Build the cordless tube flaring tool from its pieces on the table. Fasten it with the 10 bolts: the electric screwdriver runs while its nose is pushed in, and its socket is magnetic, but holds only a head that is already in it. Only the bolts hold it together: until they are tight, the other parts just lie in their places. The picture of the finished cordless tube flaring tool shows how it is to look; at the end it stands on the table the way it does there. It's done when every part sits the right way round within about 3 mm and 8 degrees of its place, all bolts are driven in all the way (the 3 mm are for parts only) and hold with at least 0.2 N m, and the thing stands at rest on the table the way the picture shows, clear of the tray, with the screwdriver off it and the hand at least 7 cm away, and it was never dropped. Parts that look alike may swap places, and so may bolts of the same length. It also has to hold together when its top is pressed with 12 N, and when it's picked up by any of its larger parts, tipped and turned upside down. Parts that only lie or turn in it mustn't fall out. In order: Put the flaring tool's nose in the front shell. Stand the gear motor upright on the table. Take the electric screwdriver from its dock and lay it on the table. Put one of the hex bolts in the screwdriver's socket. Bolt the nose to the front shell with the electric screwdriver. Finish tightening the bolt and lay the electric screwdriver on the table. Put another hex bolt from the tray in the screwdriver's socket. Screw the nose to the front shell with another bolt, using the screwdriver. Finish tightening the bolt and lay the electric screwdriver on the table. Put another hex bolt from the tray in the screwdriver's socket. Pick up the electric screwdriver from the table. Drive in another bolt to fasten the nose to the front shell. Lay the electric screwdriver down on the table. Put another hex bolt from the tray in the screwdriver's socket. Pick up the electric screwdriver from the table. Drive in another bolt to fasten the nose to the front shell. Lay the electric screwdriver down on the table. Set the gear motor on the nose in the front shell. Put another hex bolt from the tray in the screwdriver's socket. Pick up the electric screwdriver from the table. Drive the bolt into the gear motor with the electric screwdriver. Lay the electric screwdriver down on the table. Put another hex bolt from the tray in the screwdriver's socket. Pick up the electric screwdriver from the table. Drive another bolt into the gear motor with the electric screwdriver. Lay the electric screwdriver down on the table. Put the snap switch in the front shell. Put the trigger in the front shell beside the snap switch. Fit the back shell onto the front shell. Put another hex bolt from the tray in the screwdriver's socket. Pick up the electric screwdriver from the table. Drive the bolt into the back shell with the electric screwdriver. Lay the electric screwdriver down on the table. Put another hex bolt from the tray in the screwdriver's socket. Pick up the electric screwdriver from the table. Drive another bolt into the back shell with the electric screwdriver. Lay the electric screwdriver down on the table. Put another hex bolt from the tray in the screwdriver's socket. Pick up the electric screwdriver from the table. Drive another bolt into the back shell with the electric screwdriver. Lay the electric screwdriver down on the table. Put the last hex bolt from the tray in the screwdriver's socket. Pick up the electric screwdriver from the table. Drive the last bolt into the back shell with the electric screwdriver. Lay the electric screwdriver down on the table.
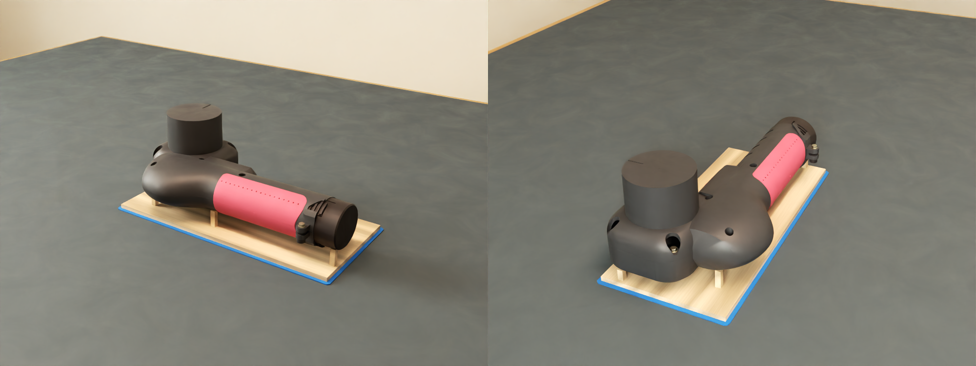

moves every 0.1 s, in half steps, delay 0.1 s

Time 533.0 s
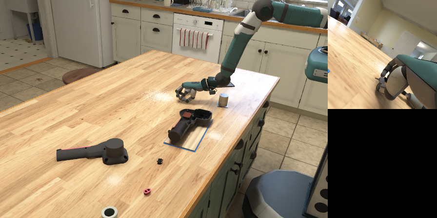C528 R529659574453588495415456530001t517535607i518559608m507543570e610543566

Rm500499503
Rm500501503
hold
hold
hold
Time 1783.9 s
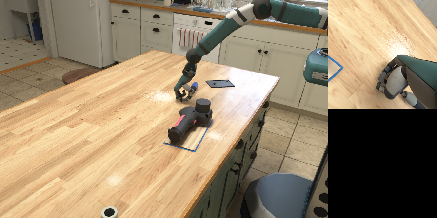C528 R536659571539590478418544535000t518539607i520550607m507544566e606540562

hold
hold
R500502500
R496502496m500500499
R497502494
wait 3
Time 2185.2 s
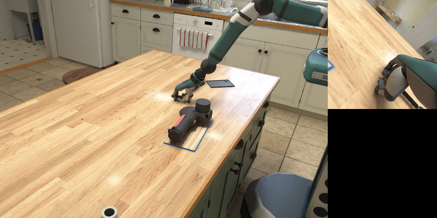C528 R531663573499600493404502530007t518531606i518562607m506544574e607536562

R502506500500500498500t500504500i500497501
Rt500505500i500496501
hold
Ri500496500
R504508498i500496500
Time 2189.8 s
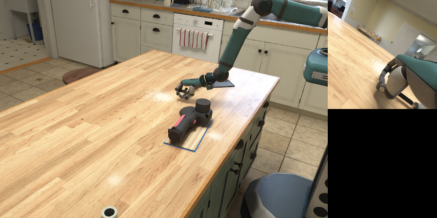C528 R529657578456590496417461539000t518540606i519553607m507545563e607539565

R510510521500504504500
R507506513
R503502506500502500500
hold
R500500502
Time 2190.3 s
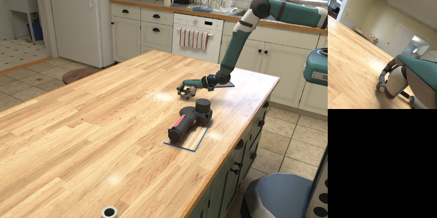C528 R531658581454589497418459541000t518540606i519553607m507545563e607541567

hold
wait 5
Rt500503499
Ri501496497
hold
hold
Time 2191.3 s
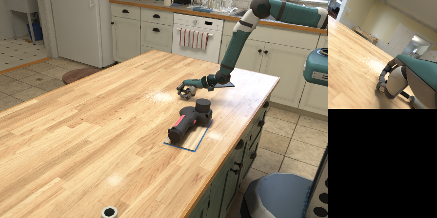C528 R531658582455589497418459541000t518540606i520553607m507545563e607541567

hold
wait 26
Rt501503499
hold
hold
hold
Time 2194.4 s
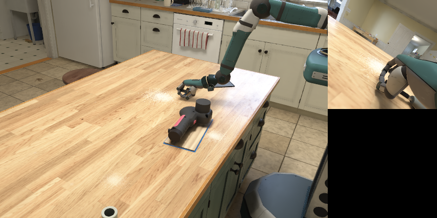C528 R531658582455589497418459541000t518540606i520553607m507545563e607541567

Ri500495497
hold
hold
hold
hold
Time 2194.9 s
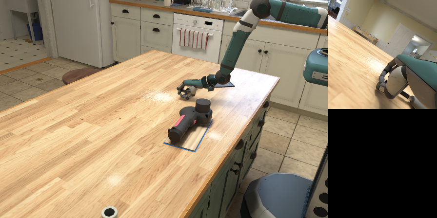C528 R531658582455589497418459541000t518540606i519553608m507545563e607541567

hold
Rt500503499
hold
hold
hold
hold
hold
hold
hold
hold
hold
hold
hold
Ri501495496
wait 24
Rt499503499
hold
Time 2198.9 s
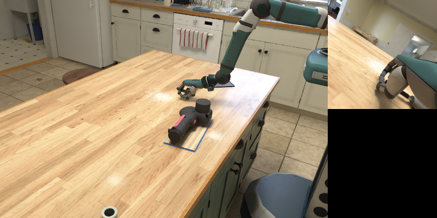C528 R531658582455589497418459541000t518540606i519553608m507545563e607541567

R502500502
R504500504t500502499
R504500504
R502500504
R502500504502500502500
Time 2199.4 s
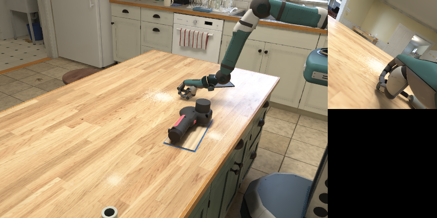C528 R531658582455589498419459541000t518540606i519552607m507545563e607540567

R502500504t500503499
R502500502502500504500
R504500500501500506500
R504502500501500506500
R502502500502500504500
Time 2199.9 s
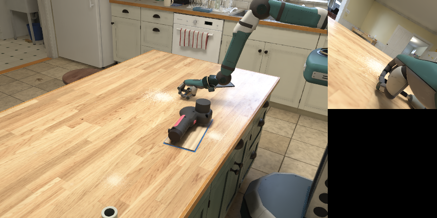C528 R532659583452588499420457541000t518540606i519553607m507545563e607542568

R500502502502500504500
R500500502504500504500
R500500502504500504500
R500498500502500504500
Rt499503499
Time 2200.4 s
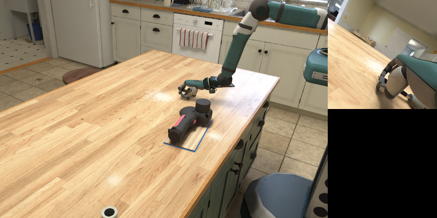C528 R532659583448586501422452540000t518540606i519552607m507545563e607544568

R500498498
hold
hold
hold
hold
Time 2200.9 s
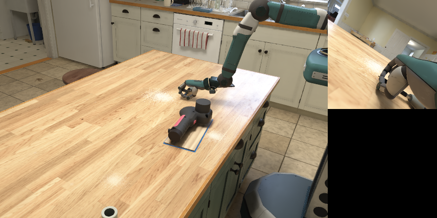C528 R532658583448585501422452540000t518540606i519553607m507545563e607544568

hold
hold
hold
hold
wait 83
R500500500499500494500
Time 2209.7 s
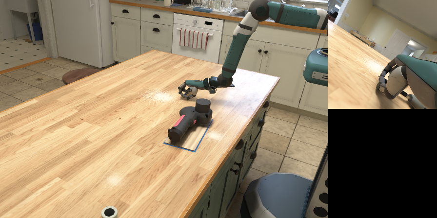C528 R532658583448585501422452540000t518540606i519553607m507545563e607543568

R500500502495500486500
R500498502492502481500
R500498502492502479500
R500500502492502477500
R498500502490502477500
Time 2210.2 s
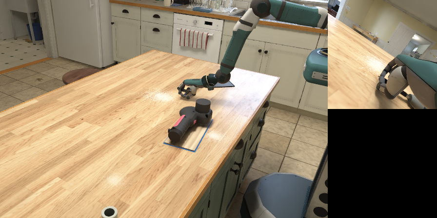C528 R532659583458591497417463542000t518540606i519553607m507545563e608539568

R498500502490502479500
R498498502492502479500t500502499i501497497
R498498502492502479500m500500501
R500498502492502479500m500499502
R500498502492502479500i501496497
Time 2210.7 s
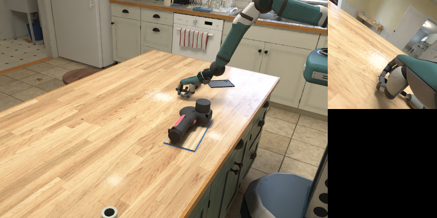C528 R532659583478597490413485546000t518540606i519553607m507545563e609534568

R500498500492502479500t500503499i501495497m499500500
R500500500492504479500m500501499
R500500502492504479500
R500502502492502477500m500500499
R498502502492502477500
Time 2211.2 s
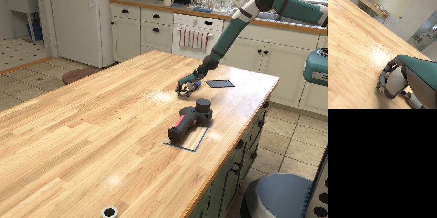C528 R533659583494598483413503549000t518540606i520553607m506545564e609533568

R498500504492502479500m500500499
R498498504494502479500
R500498502494502479500
R500500502494500477500
R500500502494500477500
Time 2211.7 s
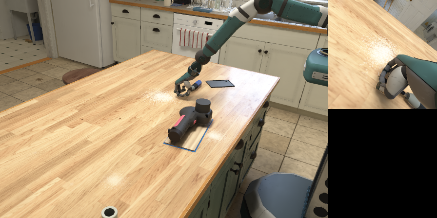C528 R533659583515596476417525550000t518540606i520553607m506545563e608537568

R500500502494502479500
R500500500494502479500
R498502502494502479500
R498500502497500492500
R500500500503500510500
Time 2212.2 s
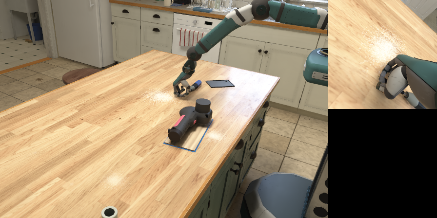C528 R534659583531591471423542549000t518540606i520553607m506545563e607543569

R502496500506500521500
R502498498508498525500
R502498500508498525500
R504498500508498525500
R504500500508498525500
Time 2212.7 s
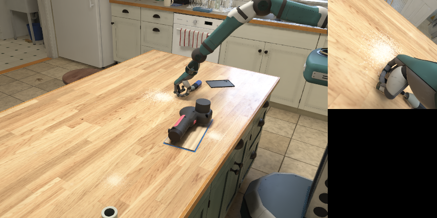C528 R533659583517596476417527549000t518540606i520553607m506545563e608537568

R502500502508498525500
R502500502508498525500
R504500500508498525500
R504500500508498525500
R502500500508498525500
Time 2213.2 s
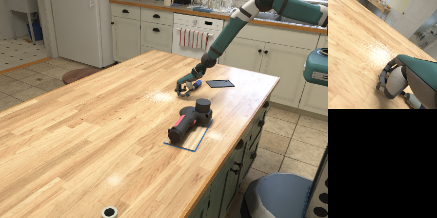C528 R533659584496598483413505549000t518540606i520553607m506545563e609533568

R502500500510498525500
R502500500510496525500
R504502500510498523500
R504500500508498523500
R504502500510498525500
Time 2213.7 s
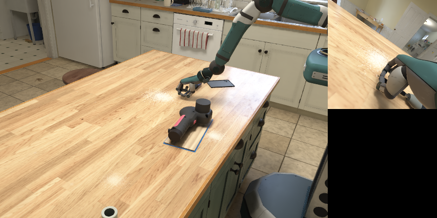C528 R533659584473596492414480546000t518540606i520553608m506545563e609535568

R502502500510498525500
R500502498510498523500
R500502498510498523500
R502500498509498517500
hold
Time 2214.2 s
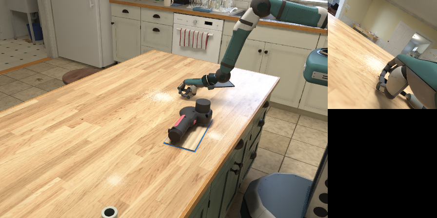C528 R532659584454589499419458542000t518540606i520553607m506545563e608541569

hold
hold
hold
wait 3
R500500500500500502500
hold
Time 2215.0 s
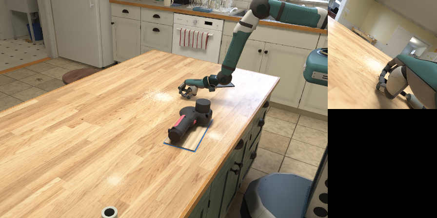C528 R532659584452588500420456541000t518540606i520553607m506545563e607541569

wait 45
Rt501503499
hold
hold
hold
hold
hold
hold
hold
hold
hold
Rt500504498
hold
hold
hold
hold
hold
hold
hold
hold
hold
hold
hold
hold
hold
hold
hold
hold
hold
hold
hold
hold
hold
Rt500503499i500497498
Rt500501500i500499500
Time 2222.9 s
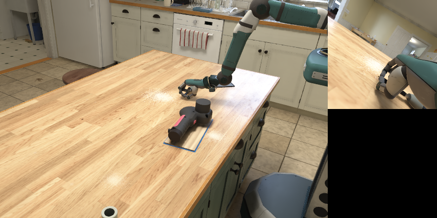C528 R532659584452588500420456541000t518540607i520553607m506545563e607542569

Rt500499500i500501500
Rt500496500i500504500
Rt500493501i500507500m500500501
Rt500494500i499507500m500499505
Rm500498507
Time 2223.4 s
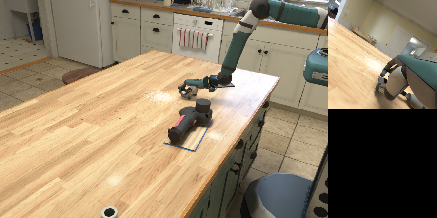C528 R532659584452588500420456541002t518534607i519559607m506545564e607542569

Rt500499499m500498508
Rm500500506
Rm500501504
R500498500i499500500
R502492500
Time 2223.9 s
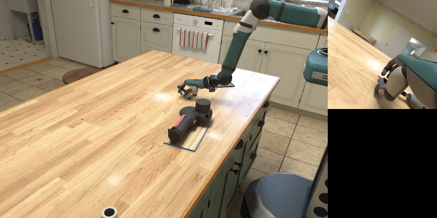C528 R532658584452588500420456541004t518533606i518561607m506544573e607542569

R506486501m500500501
hold
R502496500
hold
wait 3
R502494502
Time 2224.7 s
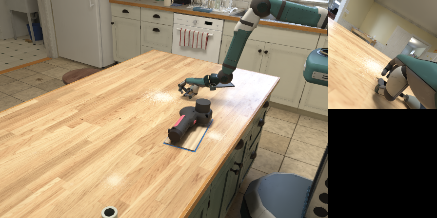C528 R533657584452588500420456541004t518533606i518561607m507544574e608540569

R507478509500502498500
R514460521501504494500
R528452543501506484500
R536452564500508474500
R541464578501508464500
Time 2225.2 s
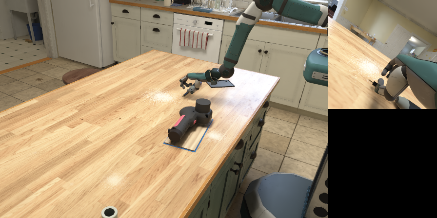C528 R536650589456590502419460543004t518533606i518561607m507544574e611531570

R542476586500506460500
R540482588498504456500
R537484586496504459500
R534490573495504467500
R529498561496504478500
